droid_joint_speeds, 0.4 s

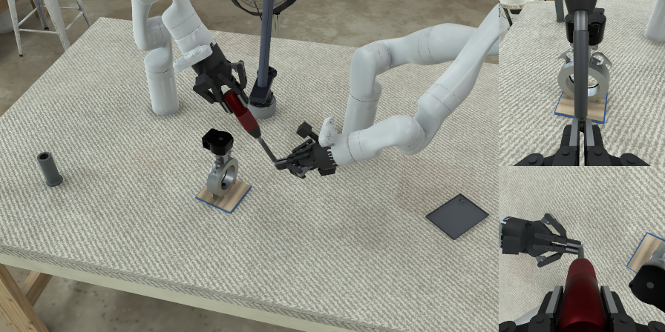R joints 44 11 19 98 -36 59 -4, 409 17 341, 6 53 -85, 14 -84 -52, 35. L joints -49 54 -58 116 -23 39 116, 418 148 175, -7 -85 -53, -100 8 0, 4. Camera 1250 253 989, -69 -16 -70, -23 97 0

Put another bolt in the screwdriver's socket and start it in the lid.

[-0.02, 0.00, -0.02, 0.00, -0.01, -0.01, 0.14, 0.71, 0.01, -0.01, 0.00, -0.03, 0.00, 0.03, -0.01, 0.94]
